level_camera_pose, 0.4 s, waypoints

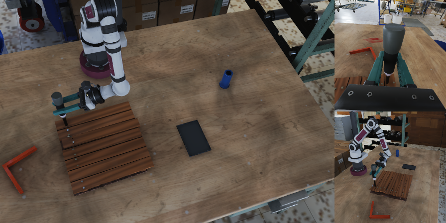R -312 1036 634, -93 32 -20, -21 0 98, 29. Camera 1210, 7 85 52, 100 -8 0
R422759409407532480479500598029

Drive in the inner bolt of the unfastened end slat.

R422760409407532480479500598000
